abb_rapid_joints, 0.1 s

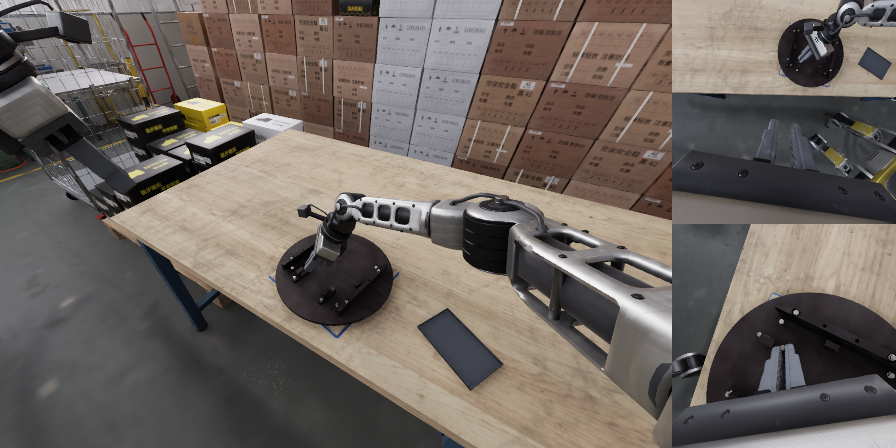R joints 70 16 -94 46 -72 51 -54, 580 -56 49, 10 48 -87, 96 -28 -4, 6. L joints 111 51 -88 98 -72 86 -6, 474 186 395, 19 -27 -94, -83 -56 0, 17. Torso joints 444. Base. Head -13 40. Camera 122 -19 567, 75 -17 -64, -22 -97 0
T_ROB_R: MoveAbsJ [69.6,15.7,-94.3,46.3,-71.5,51.4,-54.0], vmax, fine, tool0;
T_ROB_R: g_MoveTo 6.0;
T_ROB_L: MoveAbsJ [110.6,50.7,-88.4,97.7,-72.2,86.2,-6.2], vmax, fine, tool0;
T_ROB_L: g_MoveTo 16.7;
Set_torso [444.2];
Set_base [0.0,0.0,0.0];
Set_head [-12.9,40.0];

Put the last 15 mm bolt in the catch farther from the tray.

T_ROB_R: MoveAbsJ [70.0,16.2,-94.5,47.2,-71.7,51.5,-53.4], vmax, fine, tool0;
T_ROB_R: g_MoveTo 0.4;
T_ROB_L: MoveAbsJ [110.6,50.7,-88.4,97.7,-72.1,86.2,-6.3], vmax, fine, tool0;
